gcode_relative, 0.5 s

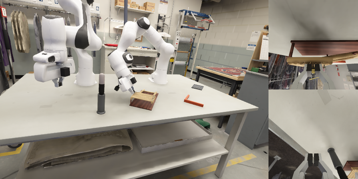R 577 -506 171, 0 1 -100, -80 60 1, 3. L 469 -90 74, 36 46 -81, -79 61 0, 6. Camera 1292 -425 406, -87 36 -33, 35 93 10

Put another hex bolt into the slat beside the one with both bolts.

T1 G91 G1 X0.0 Y0.0 Z0.0 A0.0 B0.0 C0.0 S6.4
T2 G91 G1 X0.7 Y-0.3 Z-1.9 A0.0 B0.0 C0.0 S3.7
